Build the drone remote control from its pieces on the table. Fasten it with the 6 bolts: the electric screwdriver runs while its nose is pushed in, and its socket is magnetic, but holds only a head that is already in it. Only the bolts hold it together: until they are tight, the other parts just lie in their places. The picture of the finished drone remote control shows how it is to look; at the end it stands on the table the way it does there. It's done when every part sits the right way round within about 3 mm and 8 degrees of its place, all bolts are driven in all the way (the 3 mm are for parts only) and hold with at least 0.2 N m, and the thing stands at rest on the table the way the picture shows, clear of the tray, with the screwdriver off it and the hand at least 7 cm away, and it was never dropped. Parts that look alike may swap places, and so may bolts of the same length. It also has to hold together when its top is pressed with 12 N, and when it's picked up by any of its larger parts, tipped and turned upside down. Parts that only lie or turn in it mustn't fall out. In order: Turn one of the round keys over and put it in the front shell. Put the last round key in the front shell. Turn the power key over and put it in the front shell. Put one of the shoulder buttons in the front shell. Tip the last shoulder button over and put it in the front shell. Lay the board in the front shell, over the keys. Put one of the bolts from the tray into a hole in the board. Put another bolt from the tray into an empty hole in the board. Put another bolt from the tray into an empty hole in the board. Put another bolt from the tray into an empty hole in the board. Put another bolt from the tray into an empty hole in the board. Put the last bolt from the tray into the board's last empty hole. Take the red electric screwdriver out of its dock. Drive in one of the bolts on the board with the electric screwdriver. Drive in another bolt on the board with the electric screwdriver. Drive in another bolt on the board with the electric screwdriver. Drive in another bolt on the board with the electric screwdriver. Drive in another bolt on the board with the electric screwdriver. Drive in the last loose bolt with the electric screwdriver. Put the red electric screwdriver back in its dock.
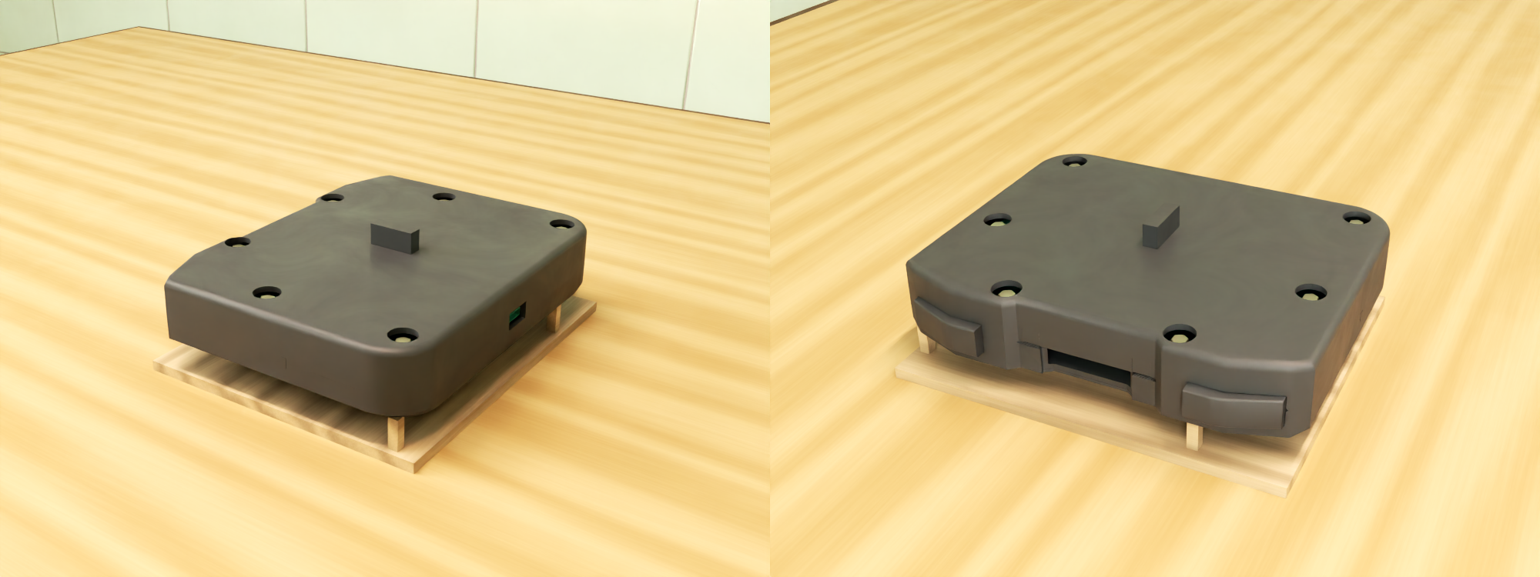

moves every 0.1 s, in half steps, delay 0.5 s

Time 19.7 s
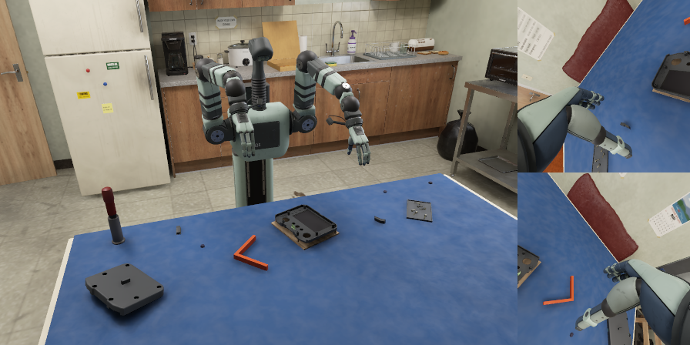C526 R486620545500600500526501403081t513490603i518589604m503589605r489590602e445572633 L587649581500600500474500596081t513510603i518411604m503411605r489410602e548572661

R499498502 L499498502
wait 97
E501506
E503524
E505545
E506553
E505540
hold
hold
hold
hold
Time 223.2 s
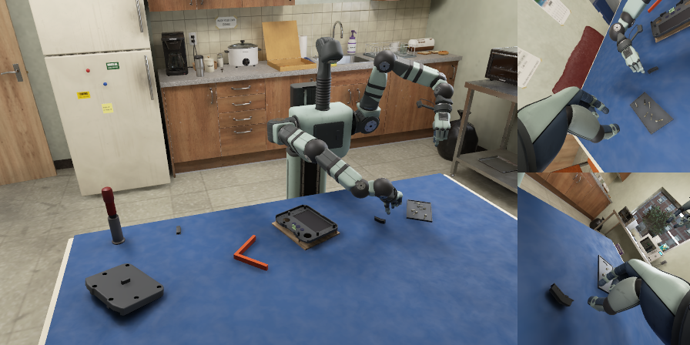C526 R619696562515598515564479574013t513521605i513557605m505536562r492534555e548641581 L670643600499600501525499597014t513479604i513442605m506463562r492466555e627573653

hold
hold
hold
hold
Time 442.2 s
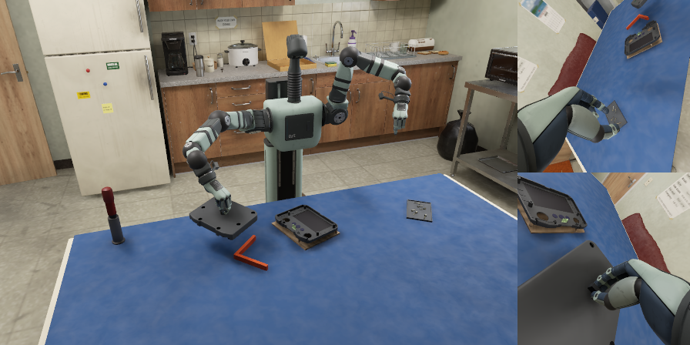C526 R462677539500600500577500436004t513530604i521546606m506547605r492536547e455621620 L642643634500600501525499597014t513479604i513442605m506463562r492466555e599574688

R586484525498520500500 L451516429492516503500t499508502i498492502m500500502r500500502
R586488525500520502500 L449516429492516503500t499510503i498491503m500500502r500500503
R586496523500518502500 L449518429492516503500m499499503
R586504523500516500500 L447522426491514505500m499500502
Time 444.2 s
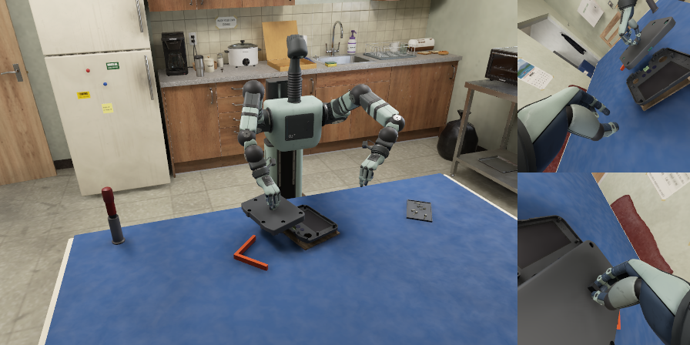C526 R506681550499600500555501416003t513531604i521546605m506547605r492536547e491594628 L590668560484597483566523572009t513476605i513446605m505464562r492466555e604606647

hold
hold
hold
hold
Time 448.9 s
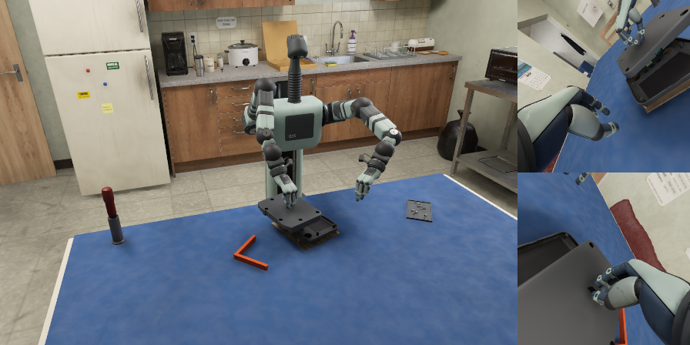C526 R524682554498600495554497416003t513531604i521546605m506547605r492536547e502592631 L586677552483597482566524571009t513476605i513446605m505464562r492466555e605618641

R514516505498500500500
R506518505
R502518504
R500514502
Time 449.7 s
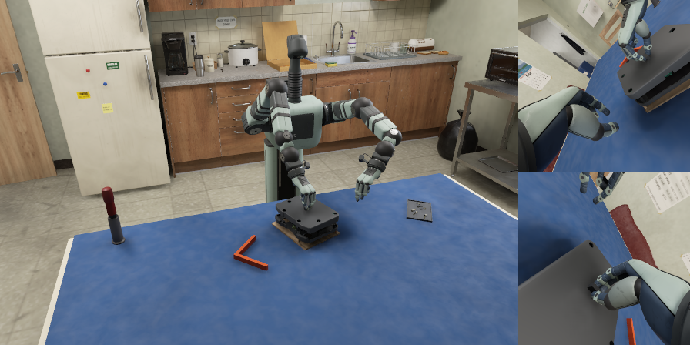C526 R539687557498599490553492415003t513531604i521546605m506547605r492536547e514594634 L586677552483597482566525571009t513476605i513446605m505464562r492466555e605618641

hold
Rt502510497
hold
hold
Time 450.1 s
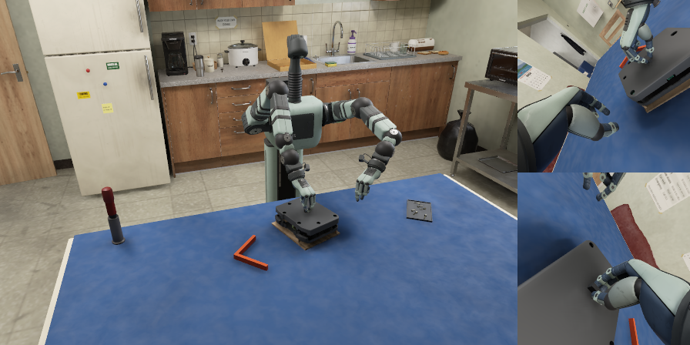C526 R539689557498599490553493415003t513531604i521546605m506547605r492536547e514595633 L586677552483597482566525571009t513476605i513446605m505464562r492466555e605618641

hold
Rt501511496
hold
Ri499496499
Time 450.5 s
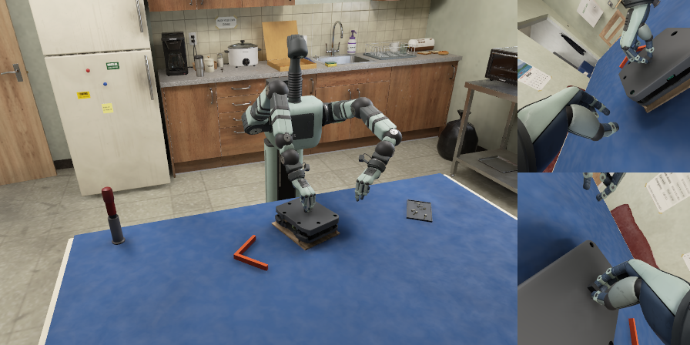C526 R539689557498599490553493415003t513531604i521546605m506547605r492536547e514595633 L586676552483597482566525571009t513476605i513446605m505464562r492466555e605618641

hold
hold
Ri498494498
hold
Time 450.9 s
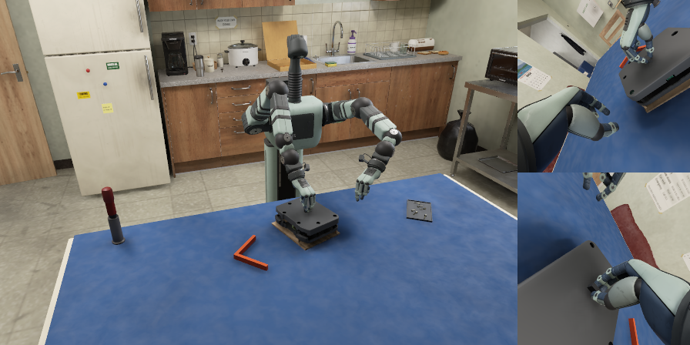C526 R539689557498599490553493415003t513531604i521546605m506547605r492536547e514595633 L586677552483597482566525571009t513476605i513446605m505464562r492466555e605618641

hold
hold
hold
hold
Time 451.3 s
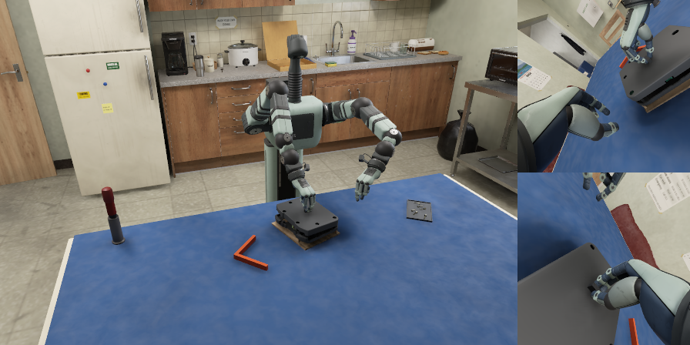C526 R539689557498599490553493415003t513531604i521547606m506547605r492536547e514595633 L586677552483597482566525571009t513476605i513446605m505464562r492466555e605618641

hold
hold
hold
hold
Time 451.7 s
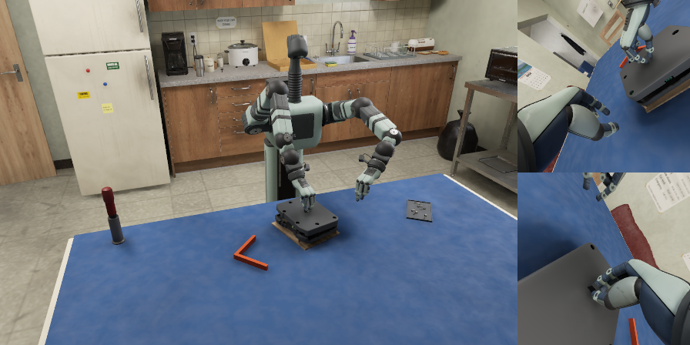C526 R539689557498599490553493415003t513531604i520547606m506547605r492536547e514595633 L586677552483597482566525571009t513476605i513446605m505464562r492466555e605618641

hold
Rt500510496
R500498504
R500504504498500500500
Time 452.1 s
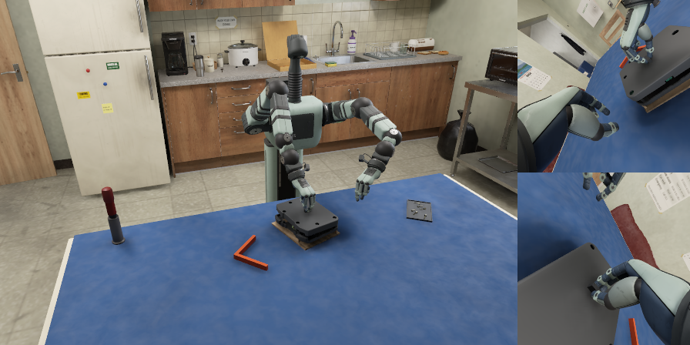C526 R539689557498599490553493415003t513531604i520547606m506547605r492536547e514595633 L586677552483597482566525571009t513476605i513446605m505464562r492466555e605618641

R501508506496500502500i499495498
R501510506
R501508506498498502500t501510497
R500506504
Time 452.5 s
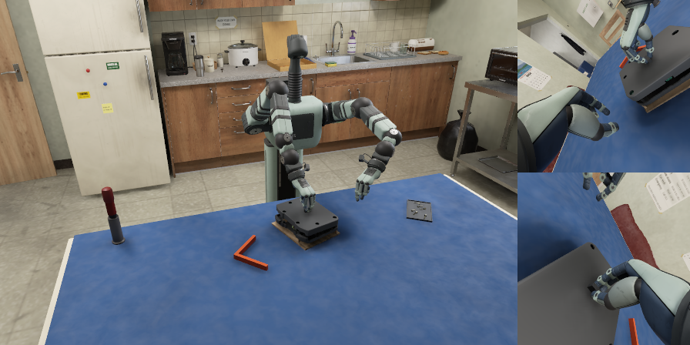C526 R539689557498599490553492415003t513531604i520547606m506547605r492536547e514595633 L586677552483597482566525571009t513476605i513446605m505464562r492466555e605618641

R500502502
hold
R498498502
R496498500
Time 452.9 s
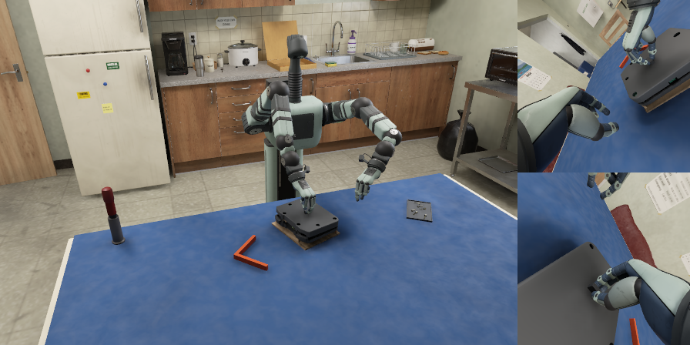C526 R539691557497599488553491416003t513531604i520547606m506547605r492536547e515596633 L587677553483597482566525571009t513476605i513446605m505464562r492466555e605618641

R496498500
R496498500
R496498502
R498498502
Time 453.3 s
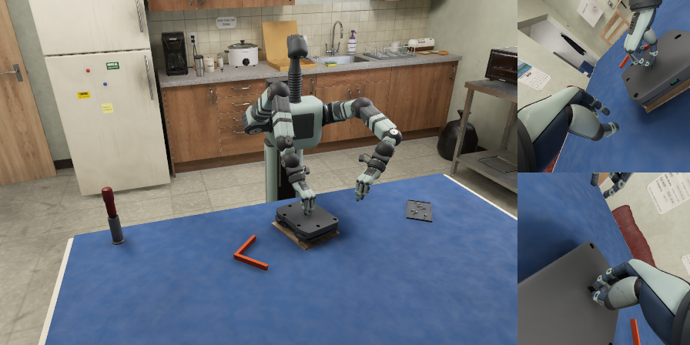C526 R539693557496599487554491416003t513531604i520547606m506547605r492536547e516597632 L586677552483597482566525571009t513476605i513446605m505464562r492466555e605618641

hold
R498498500
hold
R498498500
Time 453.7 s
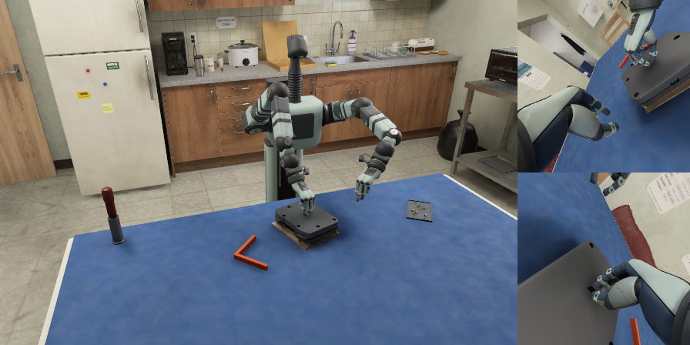C526 R539693557496599487554491416003t513531604i520546606m506547605r492536547e515597632 L587676553483597482566525571009t513476605i513446605m505464562r492466555e605618641

Rt500511496
R498498502
hold
hold
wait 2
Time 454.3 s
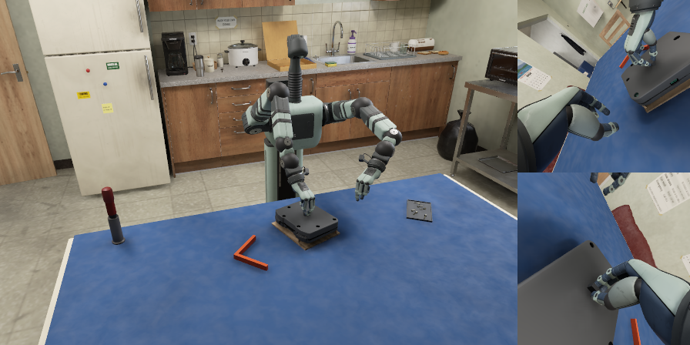C526 R539693557496599487554491416003t513530604i520546606m506547605r492536547e515597631 L587676553483597482566525571009t513476605i513446605m505464562r492466555e605618641

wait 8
Rt499510496
R498500500500500498500
R498502500502500496500
R498502500500502498500
R498502502498502502500
R500504502
R500504502500500502500
hold
hold
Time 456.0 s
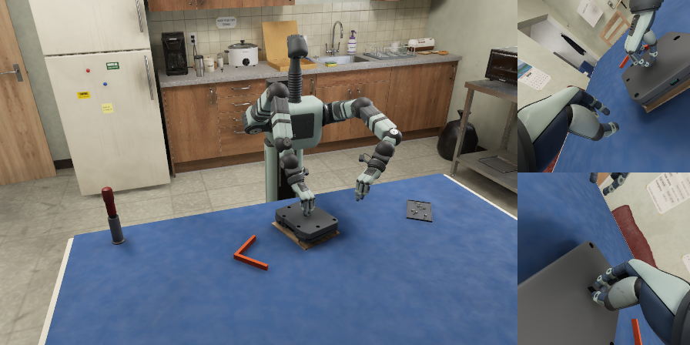C526 R539693557498599488554491416003t513530604i520546605m506546605r492536547e515598631 L587676553483597482566525571009t513476605i513446605m505464562r492466555e605618641

hold
Rt501510497
hold
hold
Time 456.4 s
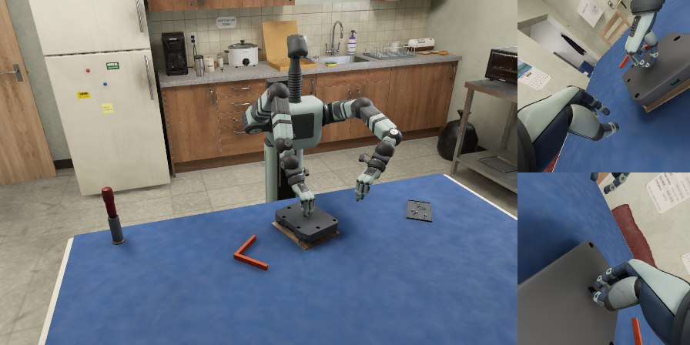C526 R539694557497599487553491416003t512530604i520546605m506546605r492536547e515598631 L587676553483597482566525571009t513476605i513446605m505464562r492466555e605618641

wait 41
Rt502511497
hold
hold
hold
hold
hold
hold
hold
hold
hold
hold
hold
hold
hold
hold
hold
hold
hold
hold
hold
hold
hold
Rm499495498
hold
hold
hold
hold
hold
hold
hold
hold
hold
hold
hold
hold
Rt501510496
hold
hold
hold
hold
hold
hold
hold
hold
hold
hold
hold
hold
hold
hold
hold
hold
hold
Rt501510497
hold
hold
hold
hold
hold
hold
hold
hold
Rm500495497
hold
hold
hold
hold
hold
hold
hold
hold
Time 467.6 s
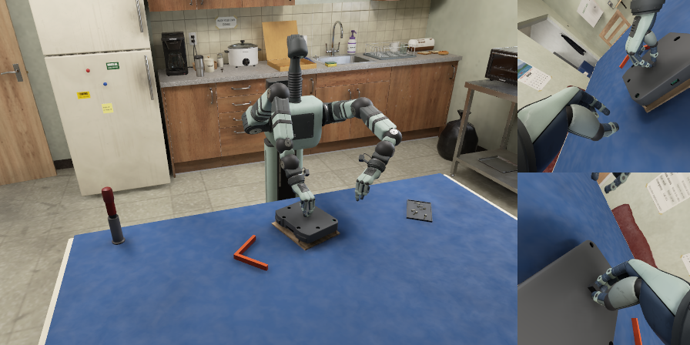C526 R539694557496599487553491416005t512530604i520547606m505547605r492536547e516598631 L586676553483597482566525571009t513476605i513446605m505464562r492466555e605618641

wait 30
R500502502t500506498i500497499m500497499
Rt500501500i500499500m500499500
Rt500499500i500501500m500501500
hold
Rt500499500i500501500m500501500
Rt500498500i500502500m500501500
Rt500495500i500504500m500504500
Rt500490501i500509500m500508500r500499503
Rt500488501r500499504
Rt501488501r500499504
Rt501489501r500499505
Rt501491501r500499504
R500500504t501492501m500501500r500499504
R498488504
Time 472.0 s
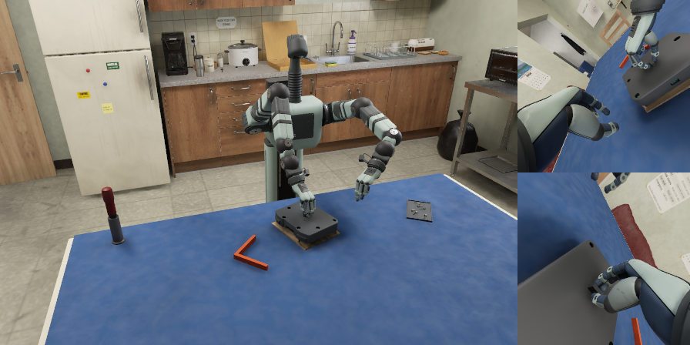C526 R539694557496599487553491416014t512527603i520553606m505553605r492535548e516598631 L587677553483597482566525571009t513476605i513446605m505464562r492466555e605618641

R500474504t501491500i500504499m500504500
R500458502t500495500i500507500m500507500
R502454504t500501500i500504500m500504500
R502462504t499501500i500505500m500505500
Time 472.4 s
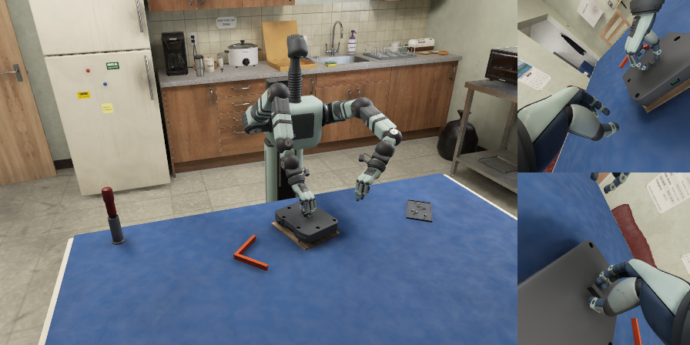C526 R539694557496599487553491416025t512519604i520557606m505556605r492534554e516598631 L587676553483597482566525571009t513476605i513446605m505464562r492466555e605618641

R502476504t499497500i500506500m500507500
R500488502t500492500i500510500m500510500
Rt500490500i500511500m500511500
Rt500493500
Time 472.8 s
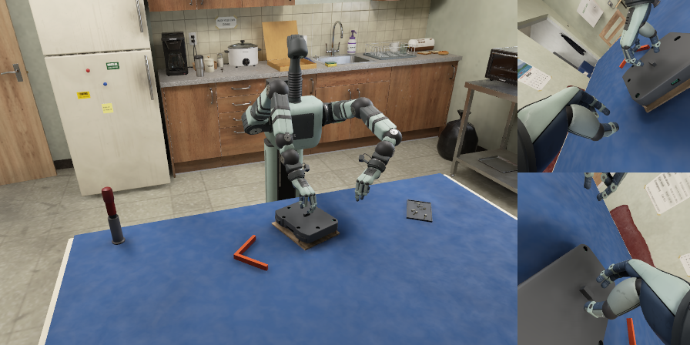C526 R539688557496599487553491416038t513511604i520561605m505561605r492534555e515595633 L586676553483597482566525571009t513476605i513446605m505464562r492466555e605618641

Rt500497500
hold
hold
hold
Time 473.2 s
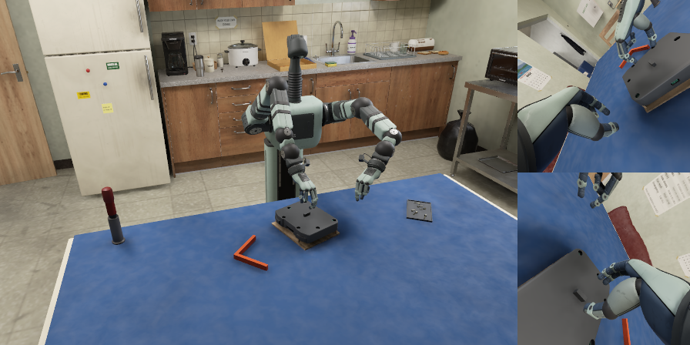C526 R539684557496599487553491416049t513508605i520569606m505570605r492534556e514592636 L586676553483597482566525571009t513476605i513446605m505464562r492466555e605618641

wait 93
Li500499500
Lt500504501i500494501
Lt500515502i499482502
Lt500523501i499477501
Lt500530498i500477499
Li501483497
Lt500514497i501488497
hold
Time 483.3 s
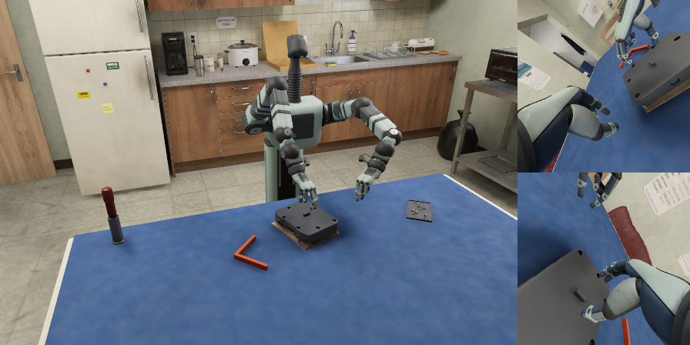C526 R539684557496599487553491416060t513503605i520575605m505575605r492534556e514592636 L587676553483597482566525571010t513477605i513445606m505464562r492466555e605618641

hold
hold
hold
hold
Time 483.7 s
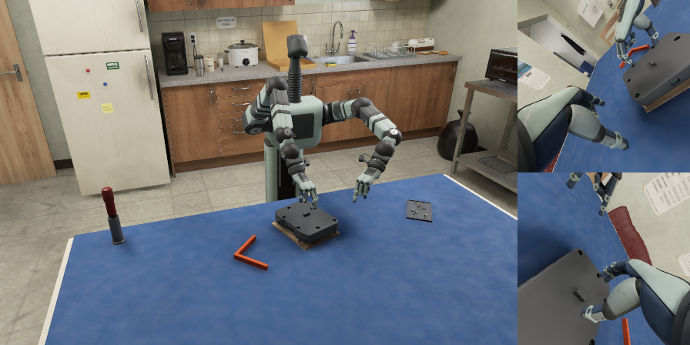C526 R539684557496599487553491416060t513503605i520575605m505575605r492534556e514592636 L587676553483597482566525571052t512505605i512418606m505464562r492466555e605618641

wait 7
R495494506500498500500 L505498507500498498500
R485484511 L517496514502494498500
R470468519502496498500 L530490525502490498500
R455454528504494498500 L545488535504486496500
R442444534504492498500 L558486542507482495500
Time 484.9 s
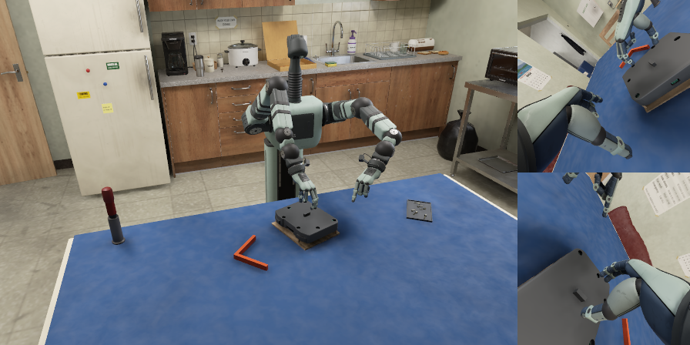C526 R539684557496599487553491416060t513503605i520575605m505575605r492534556e514592636 L587676553483597482566525571061t512511603i513411604m505464562r492466555e605618641

R436438538504490498500 L569486549507478495500
R434436540506490499500 L577486552507476495500e498462524
R432436541506492501500 L581488552509478495500
R430438541506492501500 L581490550509478495500
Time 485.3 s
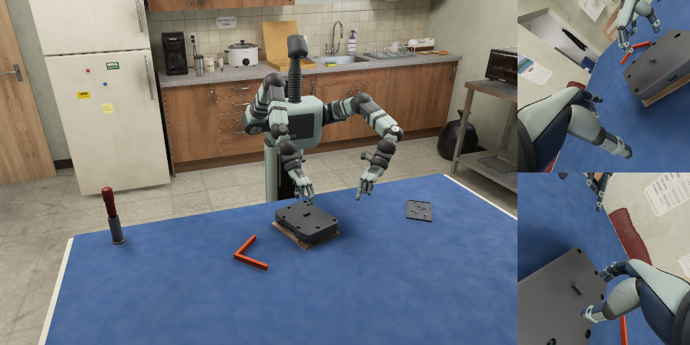C526 R534679560497599489555492417060t513503605i520575605m505575605r492534556e511589638 L592676556485597483562523575061t512511603i513411604m505464562r492466555e604614643

R429438543506490499500 L583490551508476497500
R431440543506490499500 L579490550508478497500t500497501i499503501
R429442543506492501500e462482540 L579490550508478497500t500494501i499506501
R427444545506492501500e491488531 L581492550506480497500t500491500i500509498
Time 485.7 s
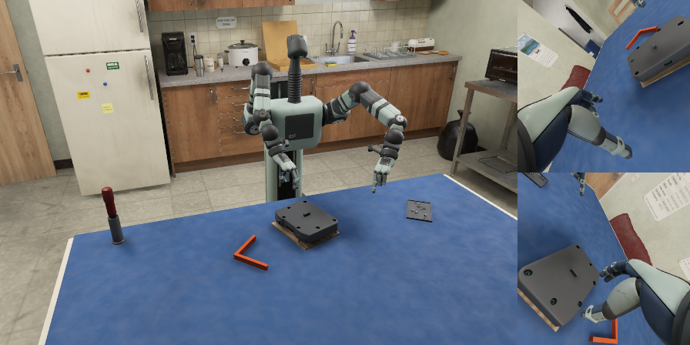C526 R520666568499600492561494421060t513503605i520575605m505575605r492534556e500580646 L608673566492599486549516586061t512511603i513411604m505464562r492466555e603603649

R425446549506492501500e514494520 L583494551508480497500t500490495i500511493
R427454549506494501500e517498508 L581496552508480497500t500489490i500510489
R435470544504496500500e506500501 L579498550506482499500t500489487i500509488
R448490533502496500500e501502494 L577506550506484499500t501490490i501509492
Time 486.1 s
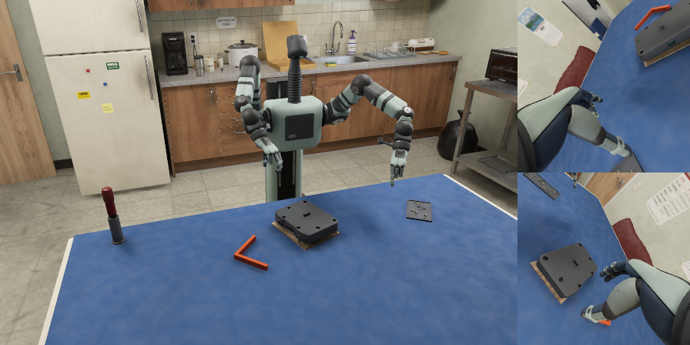C526 R505652578500600496566497425060t513503605i520575605m505575605r492534556e488574658 L626671577496600491534510594059t512510603i513413604m505464562r492466555e606597654

R470508519 L576512546506486499500t501490494i501510496
R487514509e506504484 L570518541504488498500t501490498i501510500
R496508504 L557526536t501489499i501511500
L540528526502498500500t501490500i501505500
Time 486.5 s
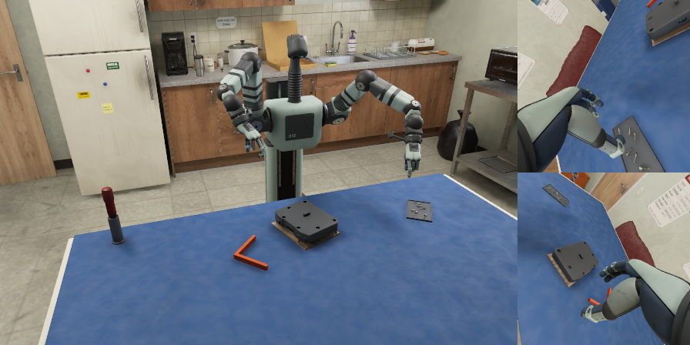C526 R489642588500600499570500428060t513503605i520575605m505575605r492534556e488572664 L644670589499600496519504598038t513496598i512427597m505464562r492466555e611594658

L520524516t500494500i500503500
L507516507t499504500i500502499
L502508504t500502499i501506498m501500498r500500498
Lt500499498i501508497m501500497
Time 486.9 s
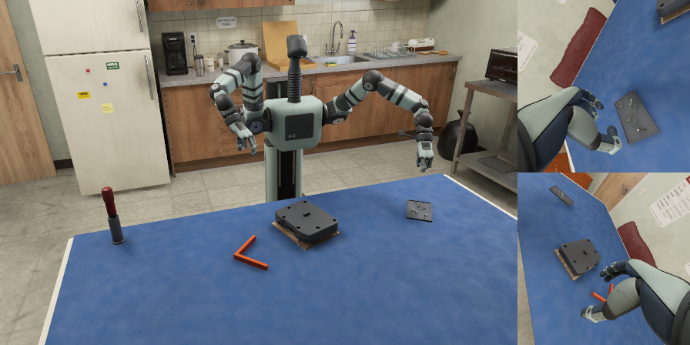C526 R483643592500600500571500430060t513503605i520575605m505575605r492534556e488573663 L660673598500600500510500600021t514484591i514439592m505464562r492466555e619595662

Lr500500497
Lt501495499m500500497
Lt500496499i500502500m500500497r500500498
Lt500500502i499495503m500501503r500500503
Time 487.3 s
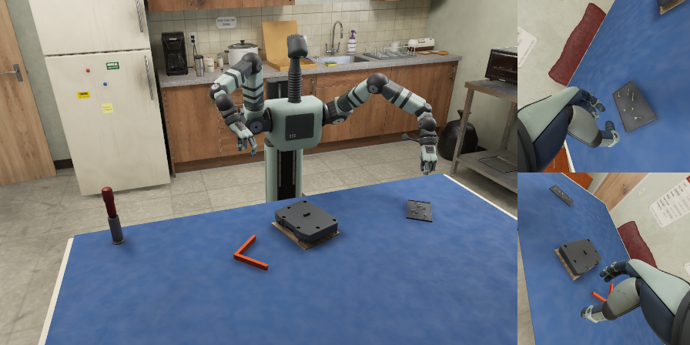C526 R483643592500600500571500430060t513503605i520575605m505575605r492534556e489573662 L665678601499600501509499600013t514479591i514444591m505464562r492466555e624598662

Lt500501502i499494503m500500505
hold
hold
hold
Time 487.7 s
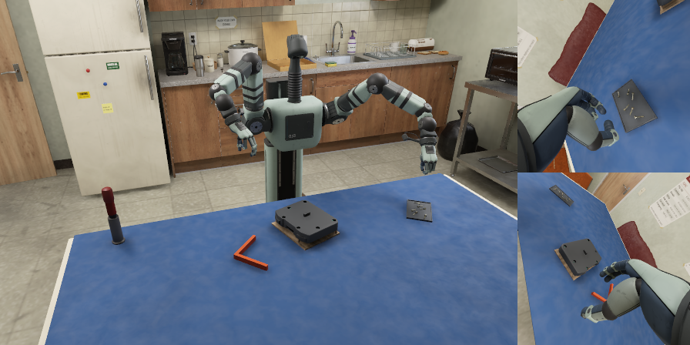C526 R483643592500600500571500429060t513503605i520575605m505575605r492534556e489573662 L665679601499600501509499600006t514476589i516451589m506464558r492466552e624598662

hold
hold
hold
hold
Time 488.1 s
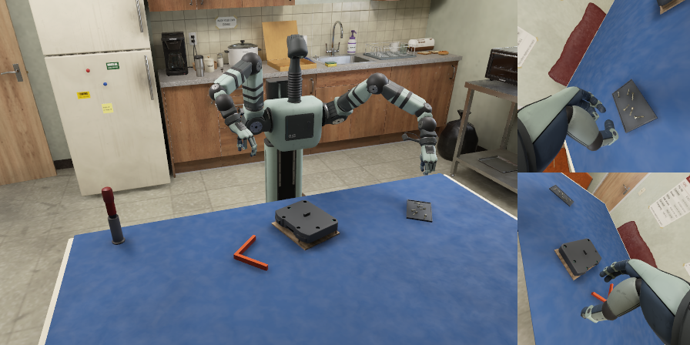C526 R483643592500600500571500429060t513503605i520575605m505575605r492534556e489573662 L665679601500600501509499600009t514476591i515445592m506464563r492466555e624598662

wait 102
Lt500499500i500501500
L498506498498508500500
L496514496498520500500t500497499i500503499m500500499r500500499
L497522494500528500500t501494498i501505498m500500497r500500498
L495526489500534500500t501493497i501506497r500500497
L495530489500538500500m500500497
L495532491498538500500i500503499m500500497r500500498
L493538489498536500500t500498500i500502500r500500498
L491540487500536500500t499504503i499497503m500500502r500500502
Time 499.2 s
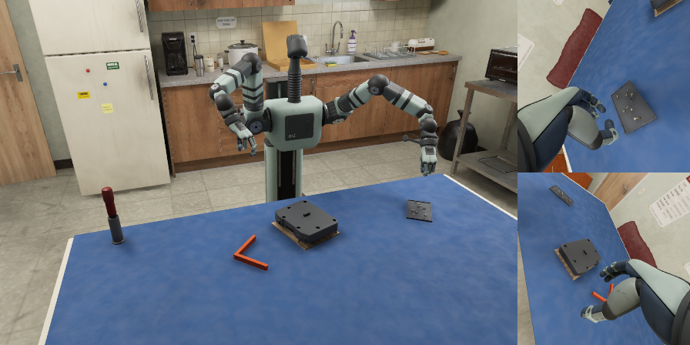C526 R483643592500600500571500429060t513503605i520575605m505575605r492534556e489573662 L665680600500600500516500599008t514475591i515446592m506464563r492466555e627600661

L493548489500532500500m500501503r500500504
L495554491498524500500
L495546493498514500500m500500502
L496532498500506500500t500501500
